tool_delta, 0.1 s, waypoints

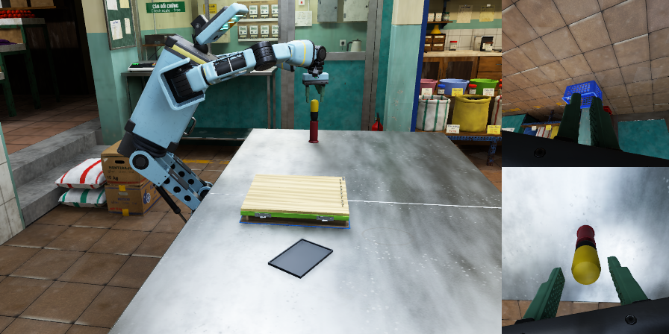R 288 358 1906, 0 100 1, -100 0 -8, 55. L 384 388 2310, 38 85 36, -69 0 72, 13. Base. Camera 563, -1 34 94, 100 3 0

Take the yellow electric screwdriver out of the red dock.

R499500530501499500500 L500500500500500500500 B500500500
